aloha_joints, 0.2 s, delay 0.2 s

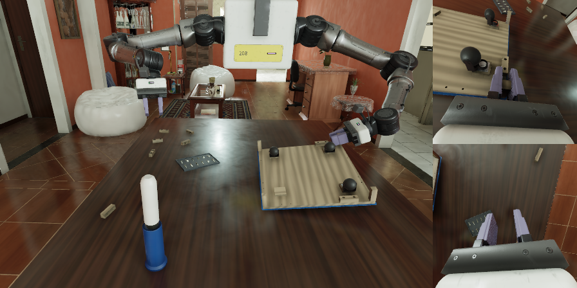R joints 33 79 -45 124 61 -60 -149, 457 -382 228, 48 13 -86, 26 -96 0, 34. L joints 44 64 -78 98 141 -55 84, 401 253 116, -13 -89 -43, -99 8 14, 13. Torso joints 379. Base. Camera 1295 -165 466, -92 -1 -39, -1 100 1
[0.776, 1.118, -1.364, 1.702, 2.466, -0.960, 1.469, 0.14, 0.578, 1.372, -0.786, 2.165, 1.058, -1.041, -2.597, 0.36, 0.379, 0.000, 0.000, 0.000]

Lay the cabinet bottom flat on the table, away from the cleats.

[0.794, 1.114, -1.400, 1.687, 2.489, -0.960, 1.433, 0.00, 0.582, 1.372, -0.784, 2.167, 1.063, -1.045, -2.599, 0.36, 0.377, 0.000, 0.000, 0.000]
